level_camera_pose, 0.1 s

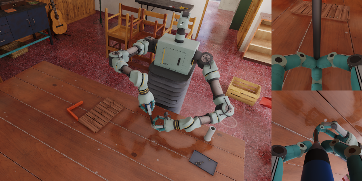R 149 812 786, 32 94 -8, 89 -33 -32, 21, tips 0 -18 146, 16 8 146, -18 8 146. L 183 930 776, -88 40 26, 6 -46 89, 0, tips 0 8 131, 7 -4 132, -6 -3 131. Base. Camera 997, 5 64 77, 100 -8 0
R537703447532594492589467468021t500500500i500500500m500500500 L546732444412540526506454589000t500500500i500500500m500500500 B500500500

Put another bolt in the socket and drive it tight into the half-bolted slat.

R537703446531595493595470512006t498518490i473487481m529486480 Lt500499499i498502498m502501499
